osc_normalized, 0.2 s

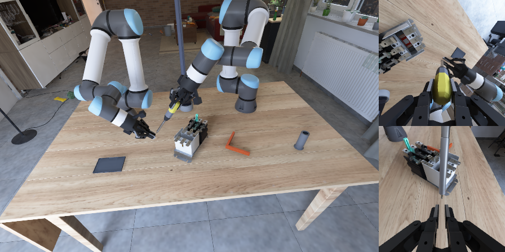R 420 -200 150, 1 71 -71, 100 0 1, 11. L 429 -53 320, -4 -57 -82, 51 -72 47, 30. Camera 1102 -23 760, -76 2 -65, 8 100 -6

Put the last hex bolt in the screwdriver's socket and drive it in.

[0.000, 0.000, 0.000, 0.000, 0.000, 0.000, 0.74, -0.006, 0.003, 0.008, 0.036, 0.057, 0.078, 1.00]
